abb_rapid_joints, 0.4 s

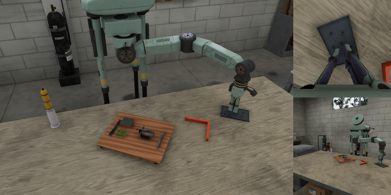R joints -83 98 99 65 80 85 -17, 634 501 41, 0 0 -100, 58 -81 0, 12. Torso joints 609. Base. Camera 1392 -207 779, -78 22 -58, 28 96 -1
MoveAbsJ [-82.8,97.6,98.8,64.9,79.7,85.4,-16.6], vmax, fine, tool0;
g_MoveTo 12.4;
Set_torso [608.8];
Set_base [0.0,0.0,0.0];

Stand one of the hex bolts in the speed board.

MoveAbsJ [-81.1,96.4,99.3,61.5,79.9,84.8,-17.7], vmax, fine, tool0;
